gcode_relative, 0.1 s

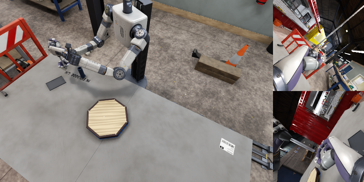R 663 -5 186, 9 97 22, 100 -9 1, 0, tips 18 39 106, 20 51 108, 6 45 62, -10 42 56, -22 42 51. L 643 -73 390, -23 -97 6, -97 22 -14, 0, tips 36 -63 103, 20 -36 71, 5 -34 71, -9 -30 66, -21 -29 65. Base. Camera 703 923 1048, -36 -40 -84, -79 61 5

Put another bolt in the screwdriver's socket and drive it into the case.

T1 G91 G1 X-0.1 Y-1.0 Z1.0
